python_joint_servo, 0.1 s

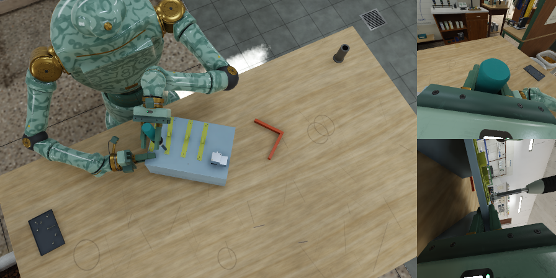R joints 45 39 -44 108 129 -34 30, 535 -34 129, 28 96 1, 0 -1 100, 12. L joints 94 20 -57 124 66 -104 80, 561 -21 324, 81 -46 -37, -54 -83 -14, 33. Torso joints 188. Base. Camera 943 8 1384, -29 13 -95, 43 90 0
right.servo_j([0.791, 0.687, -0.766, 1.887, 2.248, -0.592, 0.523])
right.gripper.move(0.012)
left.servo_j([1.633, 0.350, -1.003, 2.156, 1.157, -1.812, 1.391])
left.gripper.move(0.033)
torso.move(0.188)
base.move(0.000, 0.000, 0.000)

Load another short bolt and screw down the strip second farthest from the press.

right.servo_j([0.787, 0.685, -0.767, 1.881, 2.249, -0.596, 0.520])
right.gripper.move(0.000)
left.servo_j([1.616, 0.389, -0.943, 2.132, 1.195, -1.742, 1.368])
left.gripper.move(0.024)
